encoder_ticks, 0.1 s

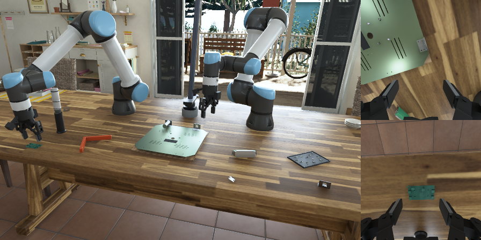R joints -30 28 100 122 93 -27, 623 -603 810, -11 1 -99, -5 -100 0, 73. L joints 27 -17 139 123 90 95, 276 157 885, 2 -2 -100, -93 38 -2, 85. Camera 1522 347 1338, -90 -24 -37, -26 96 1
1708,2361,3190,3436,3101,1744,73,2355,1851,3629,3444,3067,3126,85

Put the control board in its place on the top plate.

1710,2366,3184,3431,3106,1729,73,2287,1819,3626,3410,3071,2956,85
